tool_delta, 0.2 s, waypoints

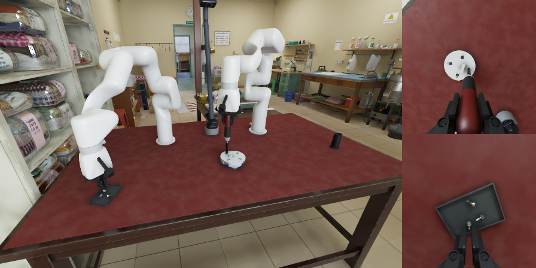R -417 475 604, 0 100 0, -58 0 -82, 9. L 126 297 840, 0 100 1, -91 0 42, 31. Camera 527, -1 41 91, 100 2 0

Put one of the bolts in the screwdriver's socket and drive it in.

R500500500500500500501 L501500499500500500469
